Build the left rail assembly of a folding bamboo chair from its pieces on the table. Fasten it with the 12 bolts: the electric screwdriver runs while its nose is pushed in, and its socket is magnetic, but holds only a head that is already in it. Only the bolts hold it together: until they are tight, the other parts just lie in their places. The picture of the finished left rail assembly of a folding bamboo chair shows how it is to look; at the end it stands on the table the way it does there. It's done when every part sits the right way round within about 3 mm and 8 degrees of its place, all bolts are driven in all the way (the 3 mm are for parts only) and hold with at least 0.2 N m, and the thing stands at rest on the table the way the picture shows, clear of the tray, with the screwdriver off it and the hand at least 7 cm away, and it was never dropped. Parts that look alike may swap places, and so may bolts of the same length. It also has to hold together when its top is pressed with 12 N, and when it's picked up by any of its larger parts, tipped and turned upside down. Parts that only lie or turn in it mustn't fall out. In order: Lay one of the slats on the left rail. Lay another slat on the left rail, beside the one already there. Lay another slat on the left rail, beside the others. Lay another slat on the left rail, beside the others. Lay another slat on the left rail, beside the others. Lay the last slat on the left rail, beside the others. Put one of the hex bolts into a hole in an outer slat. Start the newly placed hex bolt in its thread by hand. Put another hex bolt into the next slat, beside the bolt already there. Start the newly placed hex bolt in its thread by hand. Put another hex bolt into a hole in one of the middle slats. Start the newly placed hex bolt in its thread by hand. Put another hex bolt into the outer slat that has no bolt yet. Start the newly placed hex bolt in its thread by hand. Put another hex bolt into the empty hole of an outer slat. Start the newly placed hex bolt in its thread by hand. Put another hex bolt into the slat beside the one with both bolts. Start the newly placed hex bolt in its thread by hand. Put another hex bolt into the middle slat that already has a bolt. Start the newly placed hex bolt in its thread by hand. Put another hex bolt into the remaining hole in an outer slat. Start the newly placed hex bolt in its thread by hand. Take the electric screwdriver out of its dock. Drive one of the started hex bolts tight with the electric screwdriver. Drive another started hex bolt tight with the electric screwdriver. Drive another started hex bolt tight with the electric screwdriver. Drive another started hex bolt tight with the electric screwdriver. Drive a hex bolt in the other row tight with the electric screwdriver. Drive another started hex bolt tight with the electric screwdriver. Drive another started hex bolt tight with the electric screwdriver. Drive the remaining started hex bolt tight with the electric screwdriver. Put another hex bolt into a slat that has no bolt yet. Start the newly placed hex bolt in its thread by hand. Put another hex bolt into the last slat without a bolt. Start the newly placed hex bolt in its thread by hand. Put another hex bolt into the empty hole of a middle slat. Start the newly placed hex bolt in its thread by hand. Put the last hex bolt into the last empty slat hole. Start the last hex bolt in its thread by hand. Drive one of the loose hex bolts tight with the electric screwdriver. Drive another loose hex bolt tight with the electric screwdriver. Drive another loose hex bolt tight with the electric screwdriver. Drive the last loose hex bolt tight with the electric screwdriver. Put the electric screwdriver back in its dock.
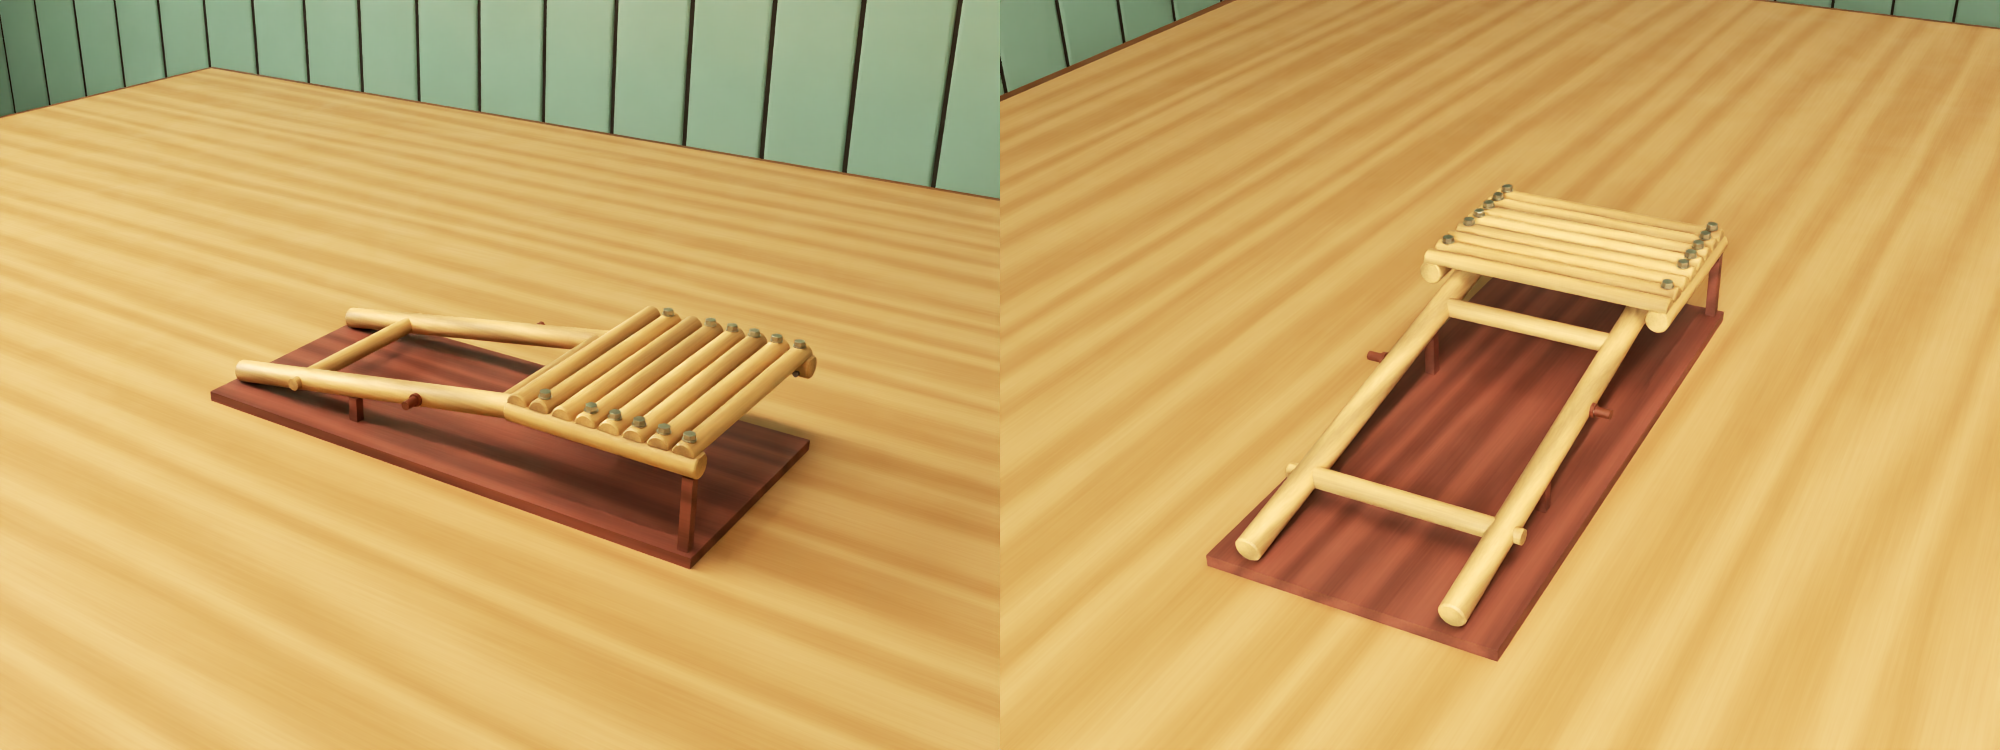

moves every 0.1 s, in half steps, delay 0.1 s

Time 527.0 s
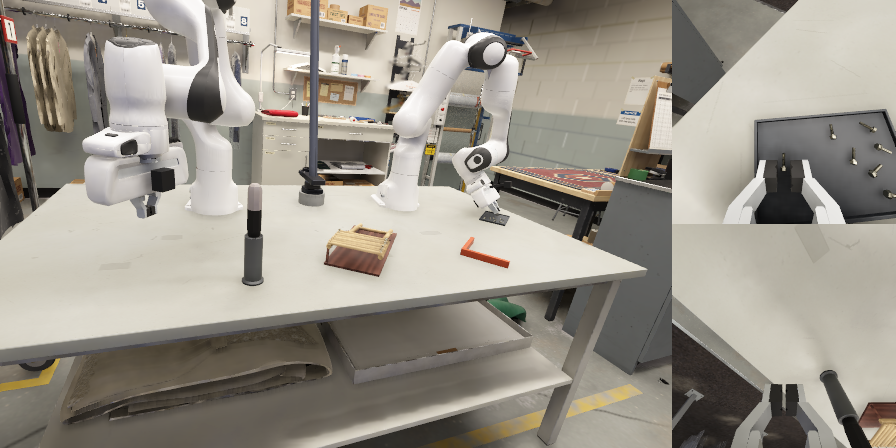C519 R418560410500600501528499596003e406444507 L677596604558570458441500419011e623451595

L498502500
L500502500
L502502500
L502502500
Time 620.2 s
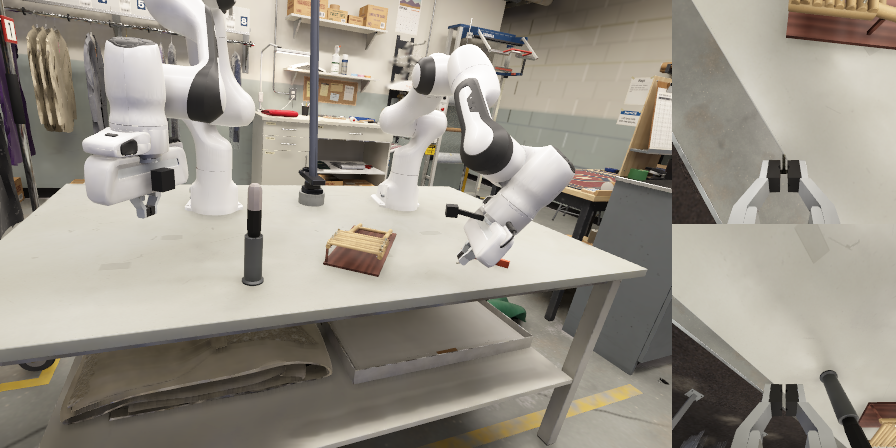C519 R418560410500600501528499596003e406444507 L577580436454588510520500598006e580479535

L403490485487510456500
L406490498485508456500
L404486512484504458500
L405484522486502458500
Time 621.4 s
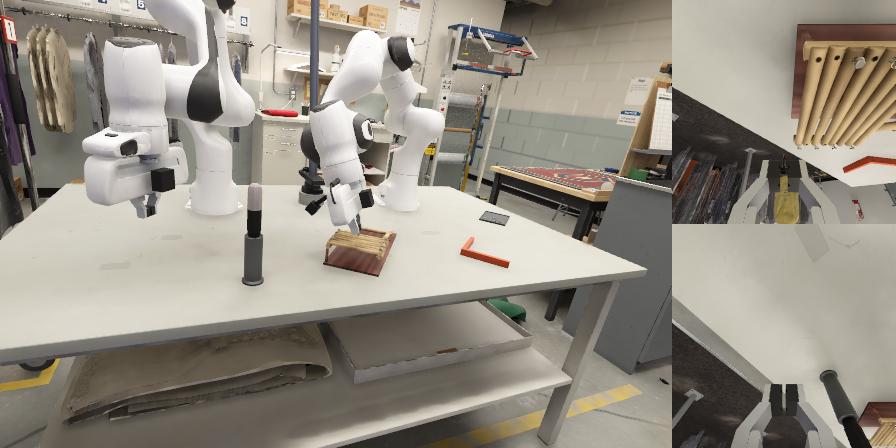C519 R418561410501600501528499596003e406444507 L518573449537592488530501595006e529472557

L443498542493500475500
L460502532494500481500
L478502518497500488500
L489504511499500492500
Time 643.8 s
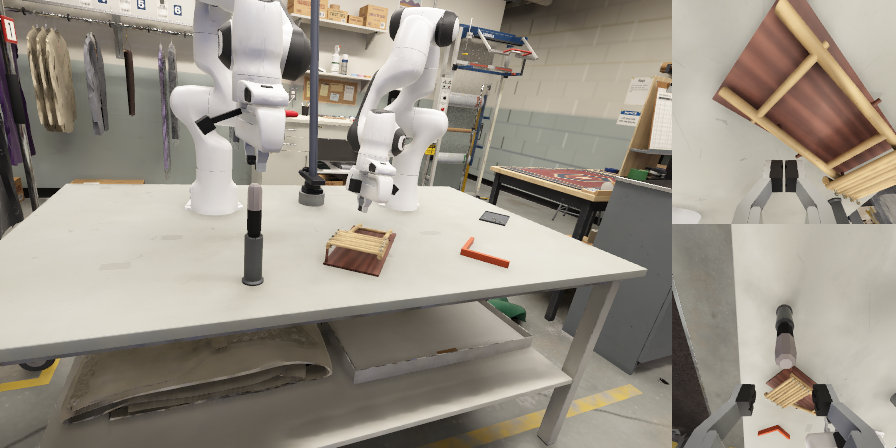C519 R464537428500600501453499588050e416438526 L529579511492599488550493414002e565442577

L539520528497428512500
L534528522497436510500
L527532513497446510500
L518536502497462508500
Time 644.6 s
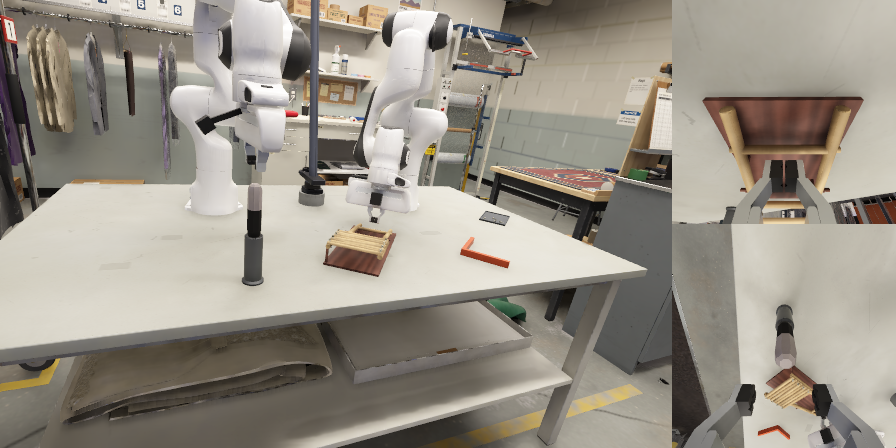C519 R464537428500600501453499588050e416438526 L539590516493597478596501471002e558447569

L497506492
hold
hold
hold
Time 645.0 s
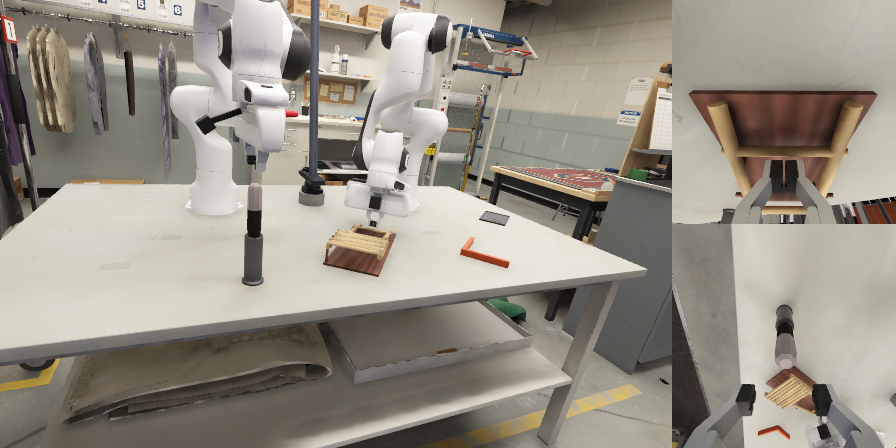C519 R464537428500600501453499588050e416438526 L538592514492597478596501471002e558448567

L500500500
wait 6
R500502500
R502508500500502500500
R502516502500506500500
R502524504500508500500
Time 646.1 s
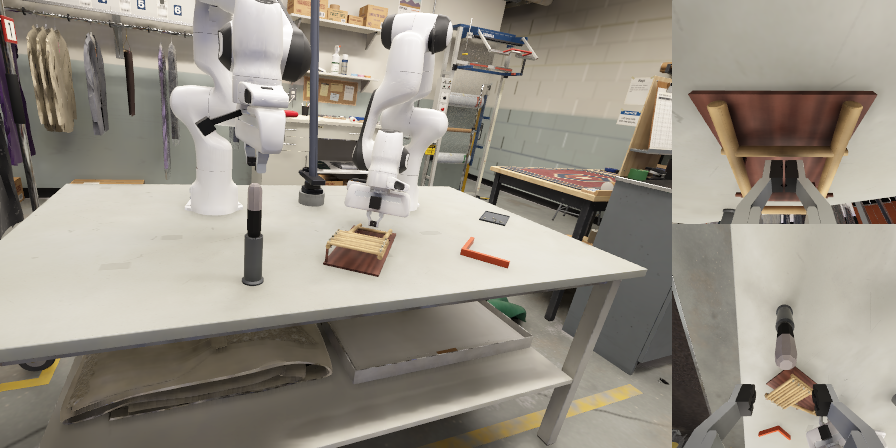C519 R464538428500600501454499589050e416438526 L538592514492597478596501471002e558448567

R500534502500508500500
R500542502500508500500
R500546502500508500500
R500544502
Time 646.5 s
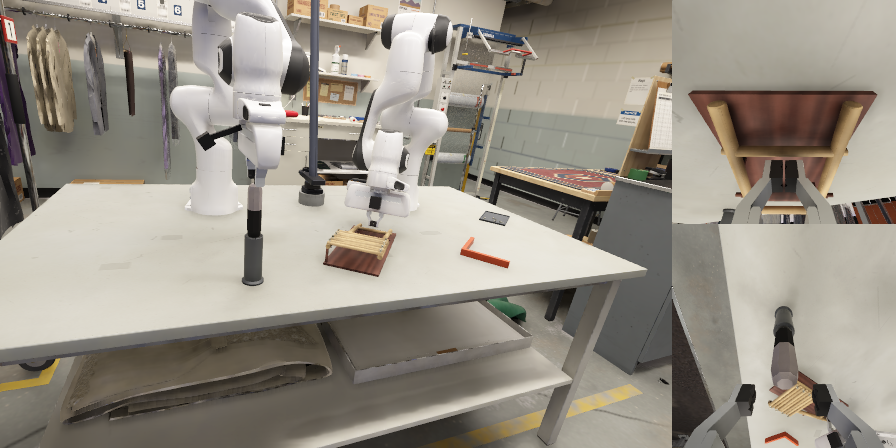C519 R464545429500600501459499591050e416439523 L538592514492597478596501471002e558448567

R498540502500502500500
R498532500
R500524500
R500518502
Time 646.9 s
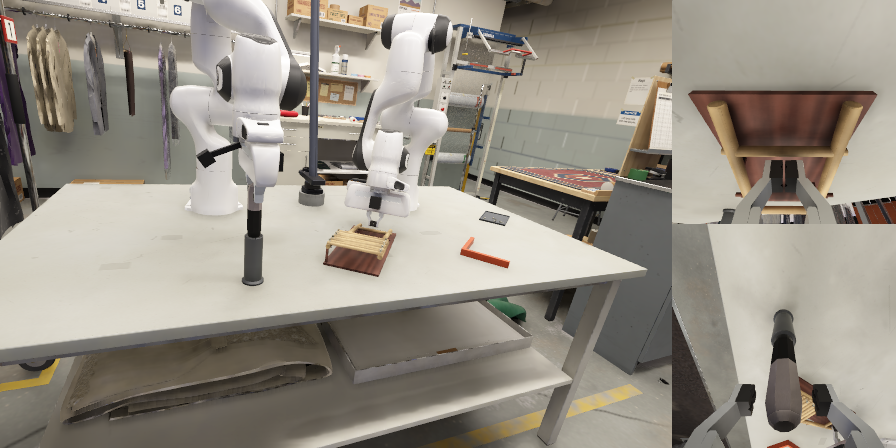C519 R464552429500600501461499592050e416440518 L538592514492597478596501471002e558448567

R502508500
R502504500
hold
hold
hold
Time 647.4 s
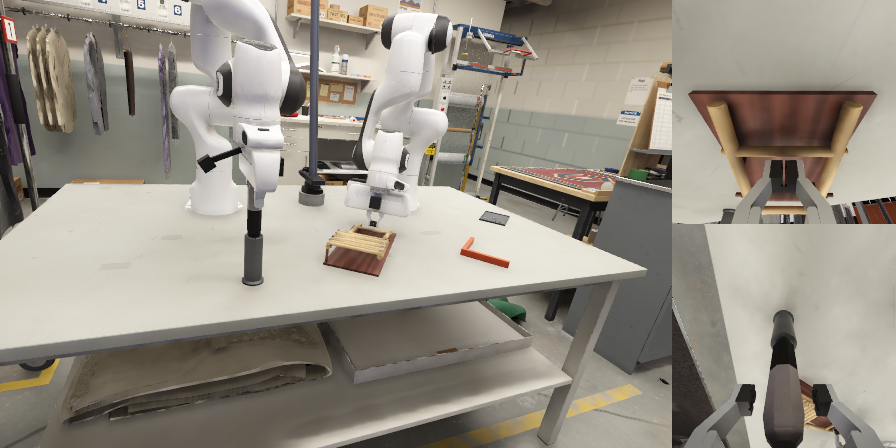C519 R464555429500600501461499592050e417440516 L538592514492597478596501471002e558448567

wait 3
R500500500500500500460
R500500500500500500460
R500500500500500500460
R500500500500500500467
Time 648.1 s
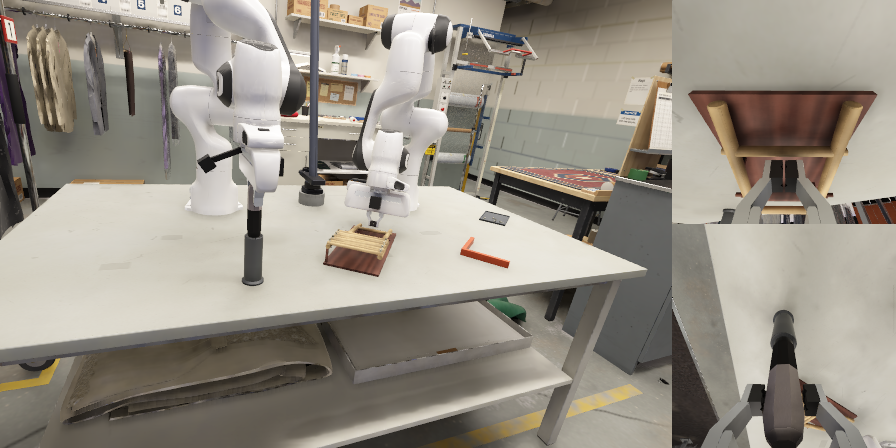C519 R464555429500600501461499592028e417440517 L538592514492597478596501471002e558448567

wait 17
R500498500
R498494500
R498486500
R500476500
R500460500
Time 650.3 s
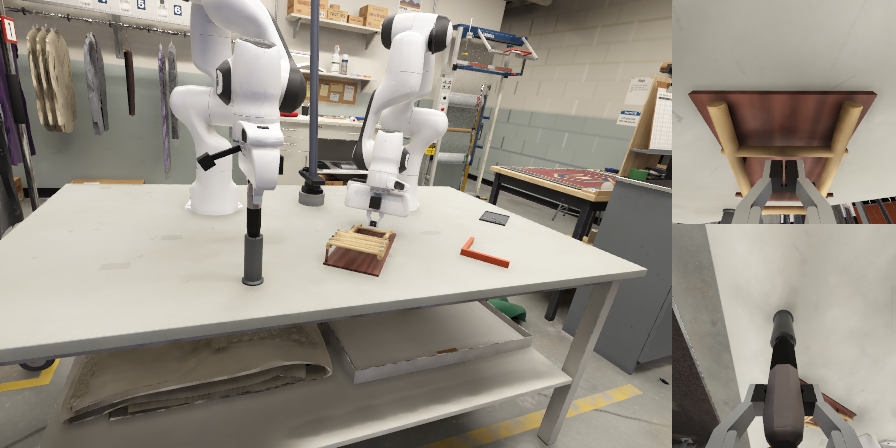C519 R464553429500600501461499592028e417440517 L538592514492597478596501471002e558448567

R500444498
R498428500
R496420502
R496412502
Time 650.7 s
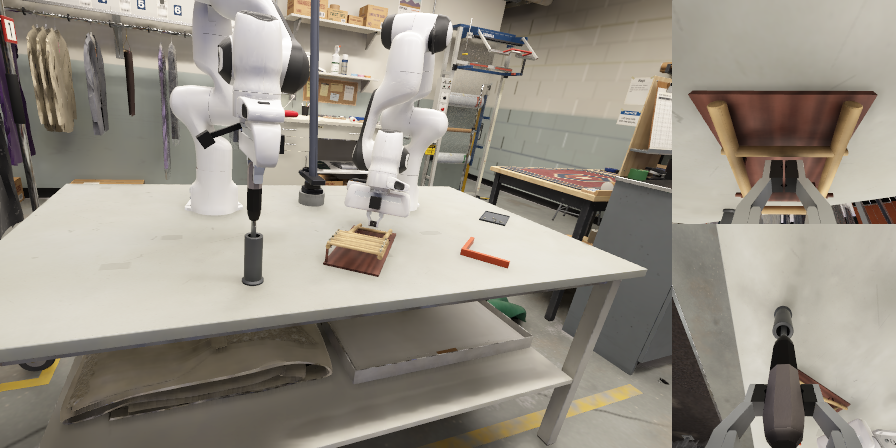C519 R464541429500600501461499592028e416438524 L538592514492597478596501471002e558448567

R500412500
R511420507500496500500
R524434519500490500500
R539454534500482500500
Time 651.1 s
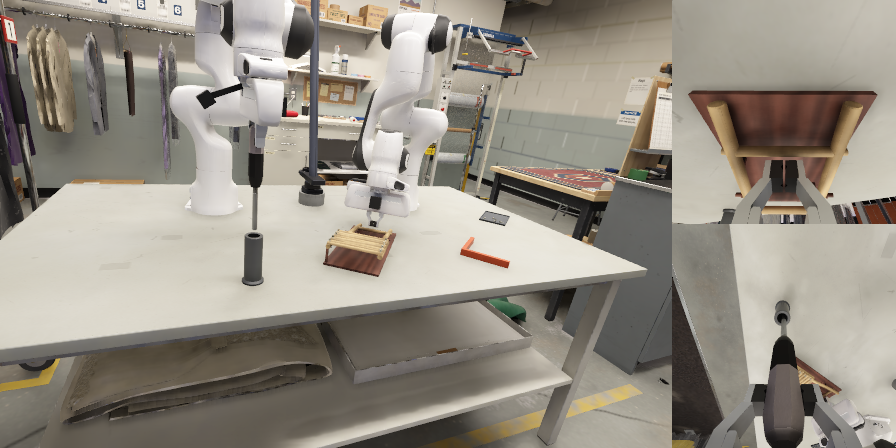C519 R465524431501600501459500591028e416436532 L538592514492597478596501471002e558448567

R549472546500476500500
R560494559502470500500
R569508568502466500500
R573516572500464500500
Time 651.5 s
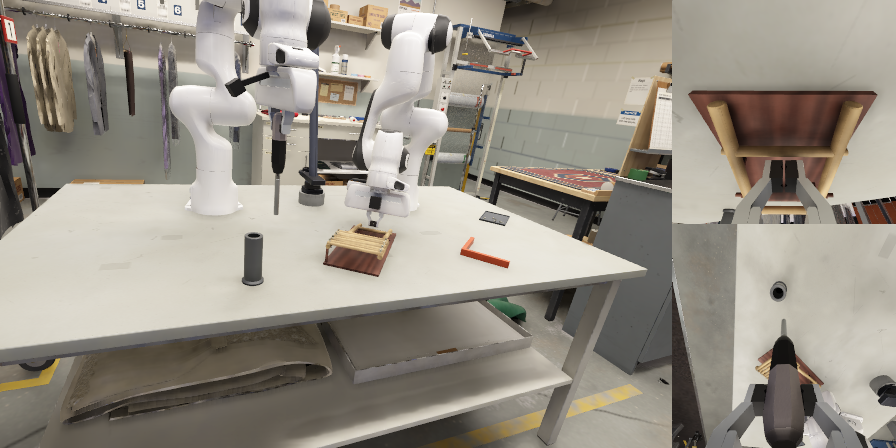C519 R476520441500600501442499582028e417436539 L538592514492597478596501471002e558448567

R573518572500464500500
R575518570502464500500
R579516571502462498500
R579516573502462498500e513502507
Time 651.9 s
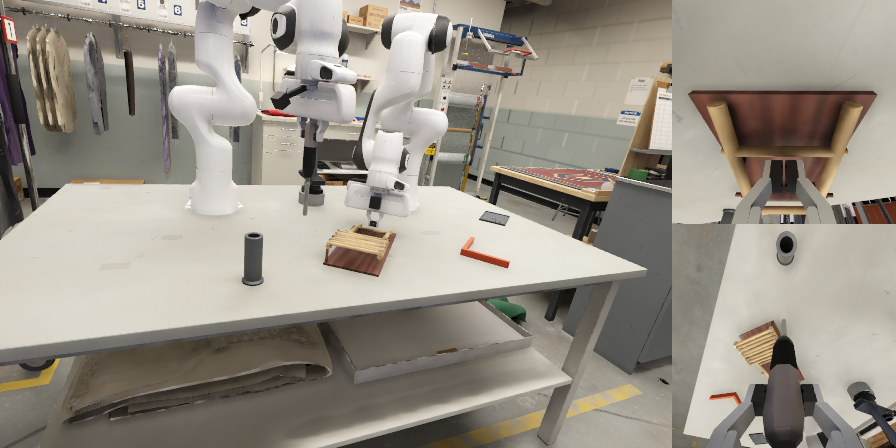C519 R491524456500600502423499564028e418436543 L538592514492597478596501471002e558448567

R577518573500462498500
R567522566500466500500
R558524557500470500500
R547526545502476500500
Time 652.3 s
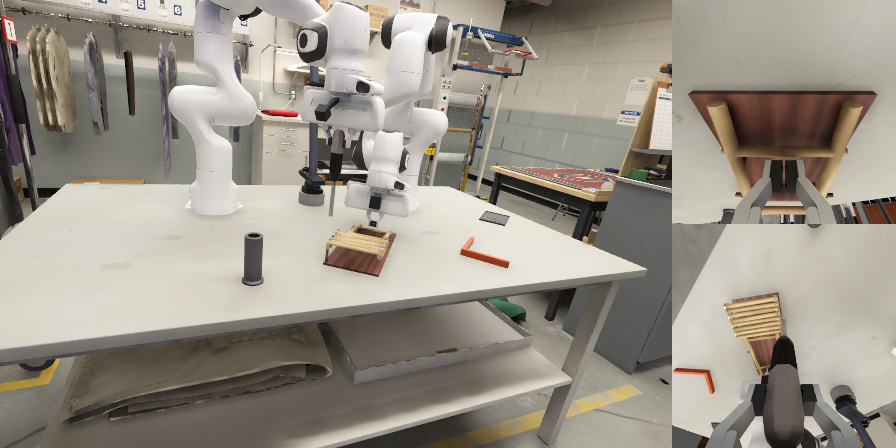C519 R506529471499600502409499541028e420436544 L538592514492597478596501471002e558448567

R537526534502482498500
R522526520500488498500
R513522511500494498500
R504516504500498500500
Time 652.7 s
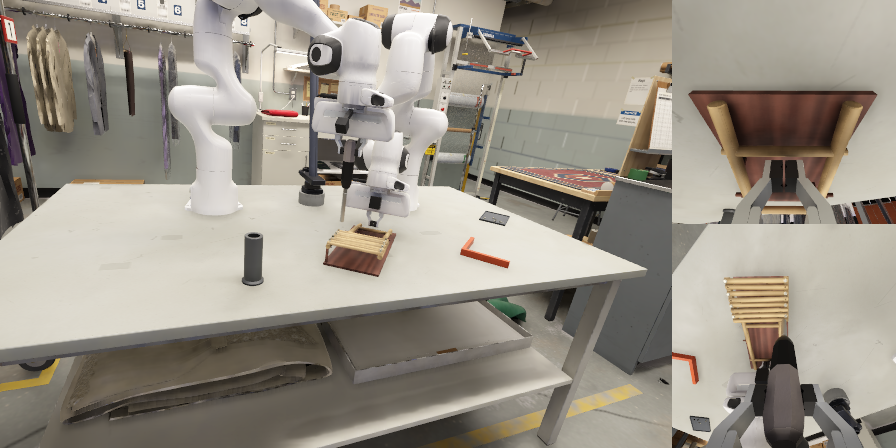C519 R512534477500600502404499530028e422437540 L538592514492597478596501471002e558448567

R502510500
hold
hold
R500498500
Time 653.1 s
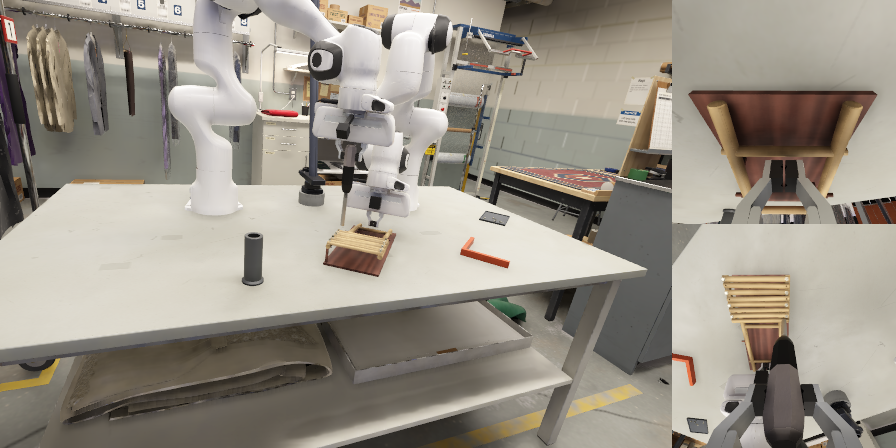C519 R513536478500600502404499529028e423437538 L538592514492597478596501471002e558448567

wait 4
L500502500
L500504500
L500504502
L500504500
L502504500
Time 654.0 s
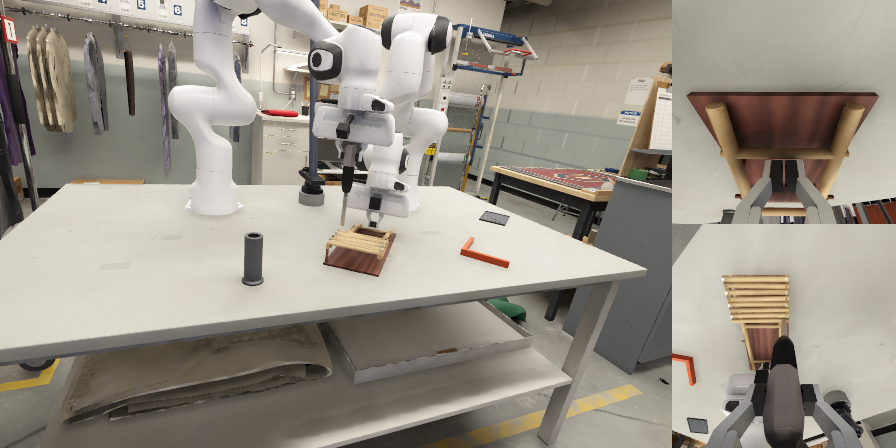C519 R513536478500600502404499529028e423437539 L538592514492597478596501471002e557449566

hold
hold
L500502500
hold
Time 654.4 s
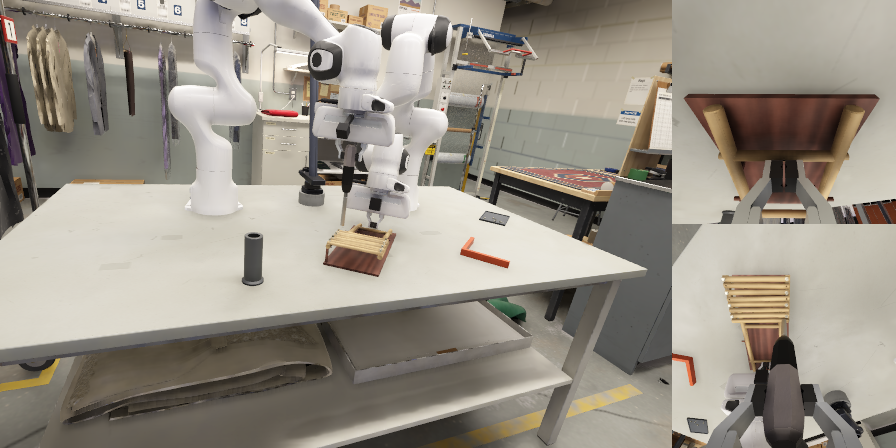C519 R513536478500600502404499529028e423437539 L539593514492597478596501471002e557449566

L500502500
L500502500
hold
L500502500
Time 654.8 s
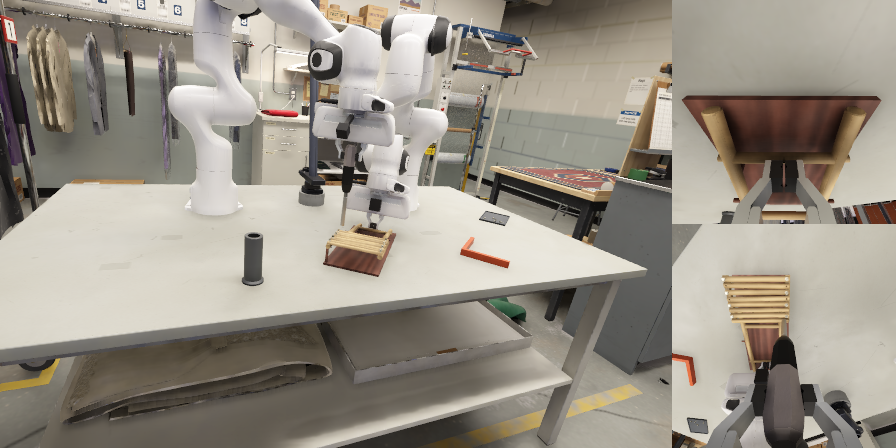C519 R513536478500600502404499529028e423437539 L539594514492597478596501471002e557449565

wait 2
L500502500
hold
L500502502
hold
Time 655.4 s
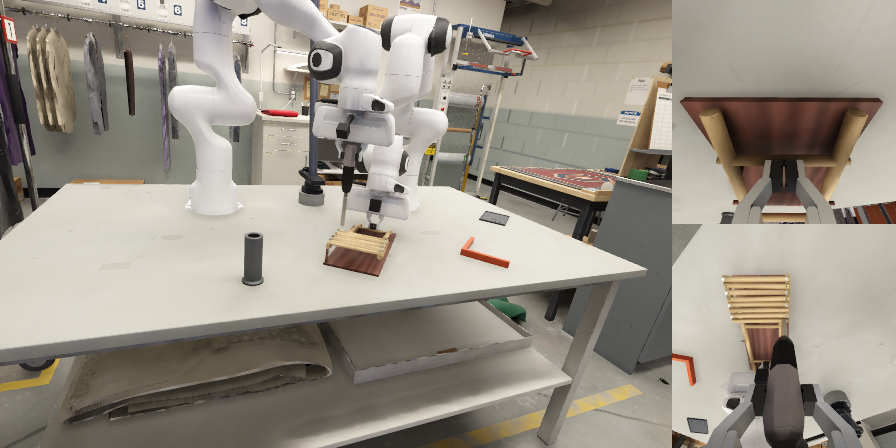C519 R513536478500600502404499529028e423437539 L539594514492597478596501471002e557450565

L500502500
hold
L500502498
hold
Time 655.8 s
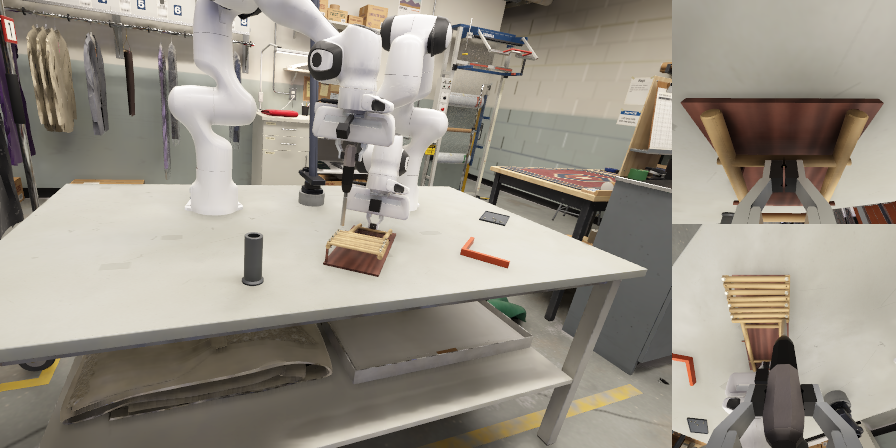C519 R513536478500600502404499529028e423437539 L539594514492597478596501471002e557450565

L500500500
L500500498
hold
hold
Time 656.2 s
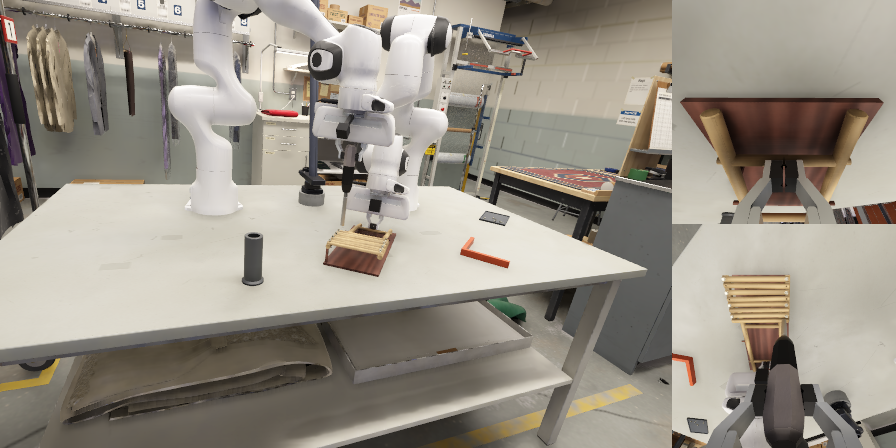C519 R513536478500600502404499529028e423437539 L539594514493597478596501471002e557450565

hold
hold
hold
hold
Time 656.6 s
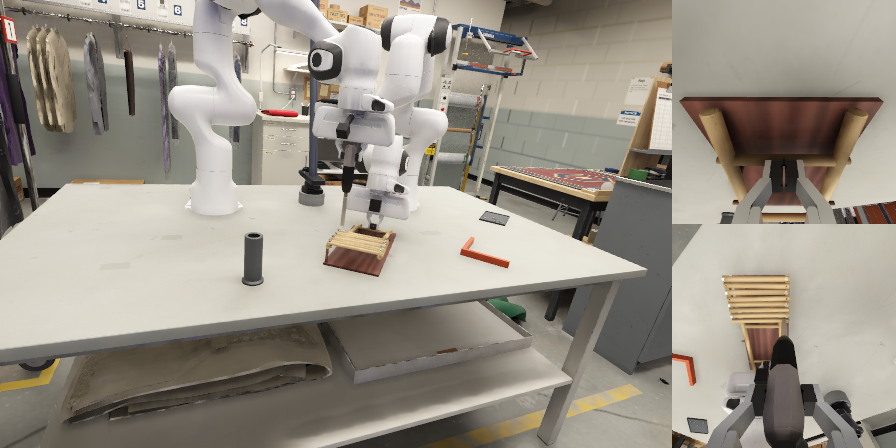C519 R513536478500600502404499529028e423437539 L539594514492597478596501471002e557450565

hold
L500502500
L500504502
L500506502
L500508500
L502510500
hold
L502512500
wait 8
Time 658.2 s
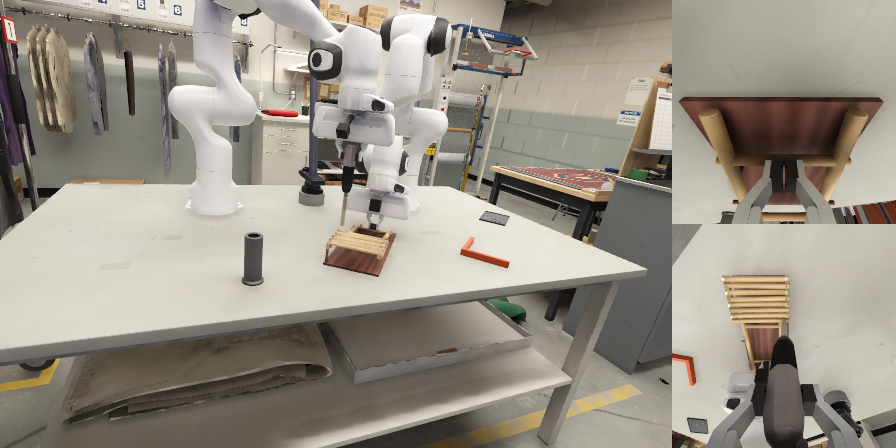C519 R513536478500600502404499529028e423437539 L539594514492597478596501471002e557450564

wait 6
R496500500
R488502499
R486504497
R488504497
R492504497
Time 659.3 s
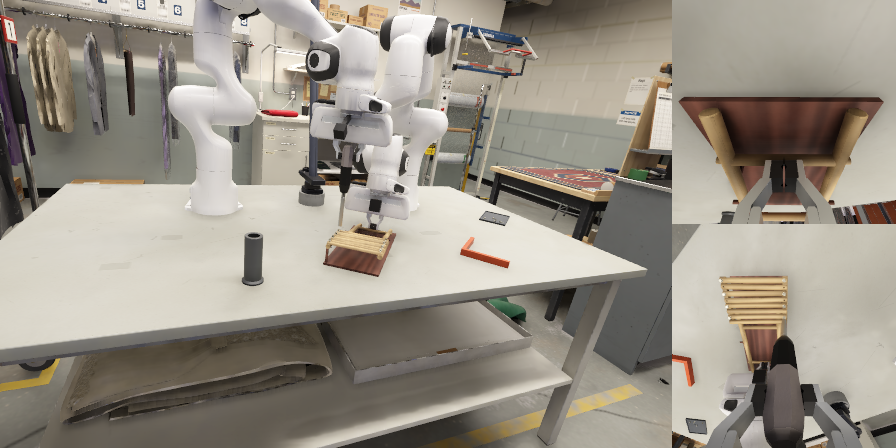C519 R511537477500600502404499529028e422437539 L539594514492597478596501471002e557450564

hold
hold
R500498500
hold
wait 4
